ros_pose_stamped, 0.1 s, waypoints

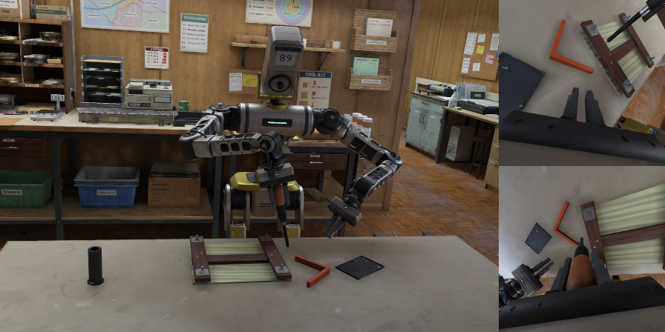R 492 -50 990, 0 25 -97, 0 -97 -25, 34. L 416 149 852, 27 -63 -73, -69 -65 31, 14. Base. Camera 1874 -374 1515, -95 15 -28, 14 99 6
right_pose: {position: {x: 0.4920, y: -0.0499, z: 0.9901}, orientation: {x: -0.992, y: -0.002, z: 0.002, w: 0.124}}
right_gripper: {position: 0.0341}
left_pose: {position: {x: 0.4155, y: 0.1486, z: 0.8521}, orientation: {x: 0.873, y: -0.318, z: 0.255, w: 0.268}}
left_gripper: {position: 0.0137}
base: {forward: 0.0000, left: 0.0000, turn_left: 0.000}

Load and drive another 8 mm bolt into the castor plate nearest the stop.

right_pose: {position: {x: 0.5403, y: -0.0529, z: 0.9884}, orientation: {x: -0.998, y: -0.002, z: 0.002, w: 0.056}}
right_gripper: {position: 0.0247}
left_pose: {position: {x: 0.4356, y: 0.1722, z: 0.8420}, orientation: {x: 0.935, y: -0.163, z: 0.219, w: 0.226}}
